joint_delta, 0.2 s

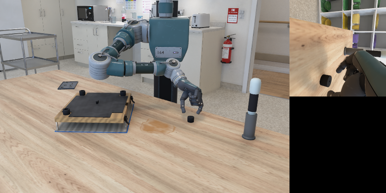R joints 70 21 -101 127 10 -70 21, 420 132 43, 70 -7 -71, 11 99 0, 27, tips 15 17 124, 15 76 125, 6 43 74, -10 40 66, -21 39 59. Torso joints 590. Base. Camera 1503 76 472, -94 -12 -32, -13 99 -1

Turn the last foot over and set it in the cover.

R500500500498501501499500t500500500i500500500m500500500r500500500l501500500 B500500500
